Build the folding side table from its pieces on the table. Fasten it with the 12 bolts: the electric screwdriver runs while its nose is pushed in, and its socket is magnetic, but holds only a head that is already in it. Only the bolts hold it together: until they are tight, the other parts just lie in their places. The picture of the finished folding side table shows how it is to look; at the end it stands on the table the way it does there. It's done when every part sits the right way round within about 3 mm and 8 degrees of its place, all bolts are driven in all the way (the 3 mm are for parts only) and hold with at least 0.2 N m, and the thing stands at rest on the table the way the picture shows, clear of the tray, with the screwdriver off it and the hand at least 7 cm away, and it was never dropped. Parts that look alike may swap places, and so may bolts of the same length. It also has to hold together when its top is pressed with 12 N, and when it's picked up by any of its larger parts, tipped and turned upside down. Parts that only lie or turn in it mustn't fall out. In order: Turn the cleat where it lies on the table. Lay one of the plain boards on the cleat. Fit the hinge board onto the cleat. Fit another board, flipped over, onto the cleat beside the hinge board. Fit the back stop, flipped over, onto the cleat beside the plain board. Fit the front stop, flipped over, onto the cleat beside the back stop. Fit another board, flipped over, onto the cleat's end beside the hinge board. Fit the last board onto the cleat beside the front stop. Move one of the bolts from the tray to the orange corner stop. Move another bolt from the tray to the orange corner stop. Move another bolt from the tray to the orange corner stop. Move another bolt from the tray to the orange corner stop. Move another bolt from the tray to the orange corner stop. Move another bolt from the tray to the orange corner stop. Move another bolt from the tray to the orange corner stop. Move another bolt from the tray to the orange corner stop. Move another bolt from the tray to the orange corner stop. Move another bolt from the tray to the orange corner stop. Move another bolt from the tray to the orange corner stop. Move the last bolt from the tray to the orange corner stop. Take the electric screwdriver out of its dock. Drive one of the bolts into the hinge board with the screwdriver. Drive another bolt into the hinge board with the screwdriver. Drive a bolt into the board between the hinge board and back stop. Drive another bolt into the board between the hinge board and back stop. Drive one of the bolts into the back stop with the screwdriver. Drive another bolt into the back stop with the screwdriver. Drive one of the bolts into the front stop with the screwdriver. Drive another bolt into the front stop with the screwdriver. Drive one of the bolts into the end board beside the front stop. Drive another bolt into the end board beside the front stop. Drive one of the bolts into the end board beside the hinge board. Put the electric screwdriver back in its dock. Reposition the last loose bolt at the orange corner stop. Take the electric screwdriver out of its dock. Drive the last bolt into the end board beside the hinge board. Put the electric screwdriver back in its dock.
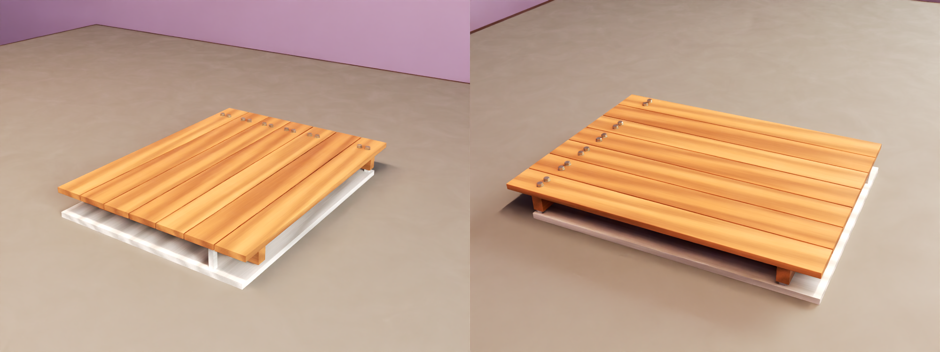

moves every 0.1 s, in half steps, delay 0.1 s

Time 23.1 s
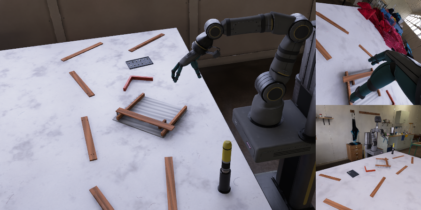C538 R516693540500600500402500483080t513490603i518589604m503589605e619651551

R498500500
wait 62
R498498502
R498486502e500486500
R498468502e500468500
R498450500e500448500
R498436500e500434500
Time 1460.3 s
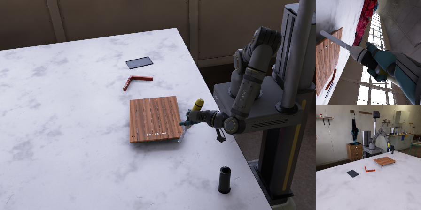C538 R516723526481539590405470492000t557580565i518526564m504524553e582647526

R464506591466536498500
R464510591468534500500
R462512591466536502500
R460514591468536504500
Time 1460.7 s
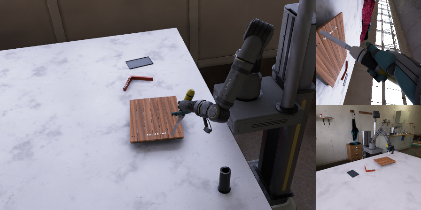C538 R512724538496553585405471513000t557580565i518526564m504524553e578644530

R462516591466536506500
R464516589468536508500
R466516587468536508500
R468516586469536510500
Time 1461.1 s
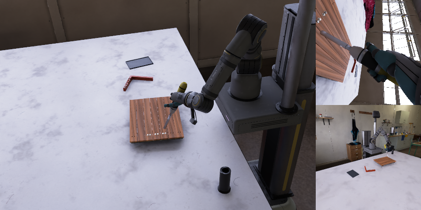C538 R506728553511568573412473538000t557580565i518526564m504524553e571641535

R468516586471536512500
R470518584471534512500
R472518582473534514500
R471520578473534514500
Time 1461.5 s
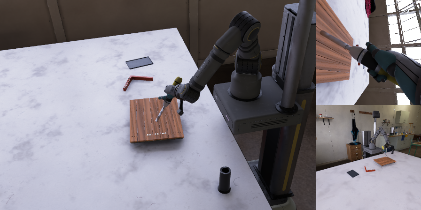C538 R502731564519577560421475556000t557580565i518526564m504524553e567641537

R471520576475534516500
R471522574475534516500
R471522574477534518500
R473522574477534518500
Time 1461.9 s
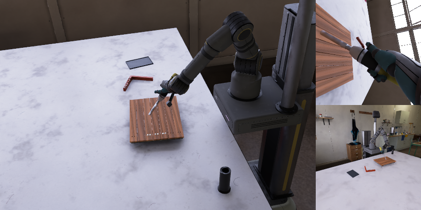C538 R498735577522587544437479574000t557580565i518526564m504524553e559642540

R475520574479532517500
R477518574479532517500
R479518572479532517500
R479520570481532519500
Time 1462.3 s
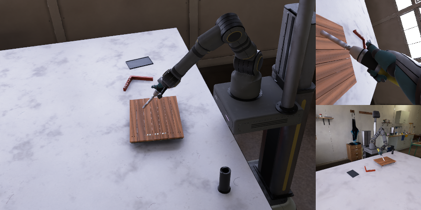C538 R494738586521593531451483585000t557580565i518526564m504524553e554643541

R479522568481532519500
R479522568483532519500
R477522568483532519500
R477520570485532519500
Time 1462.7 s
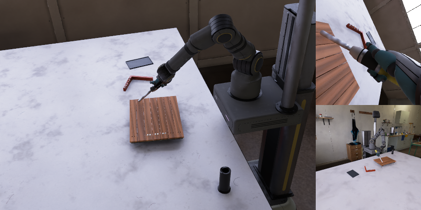C538 R491742597517597519468488594000t557580565i518526564m504524553e548645545

R477518570485532521500
R479518568485532521500
R479516568488532523500
R479516570488532523500
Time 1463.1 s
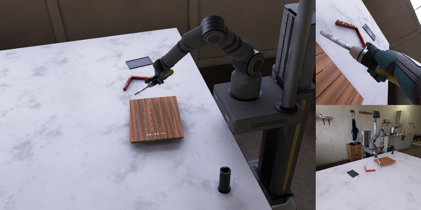C538 R487746608508599507488494599000t557580565i518526564m504524553e540649551

R479514570488532523500
R479514568489532521500
R478520560489530519500
R477530548493524517500
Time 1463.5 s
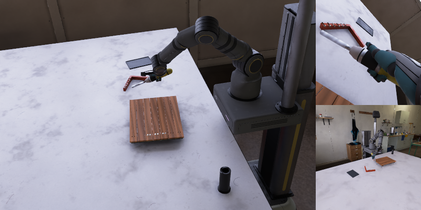C538 R483749618497600501505500600000t557580565i518526564m504524553e534652558

R476540534495518512500
R479546521
R483544513
R488534507
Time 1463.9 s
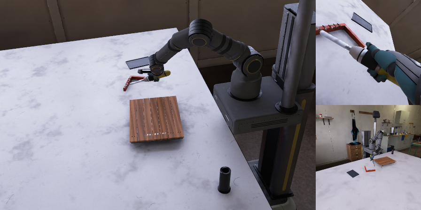C538 R479755624491600498515503599000t557580565i518526564m504524553e529658561

R492520503
hold
R498502500
hold
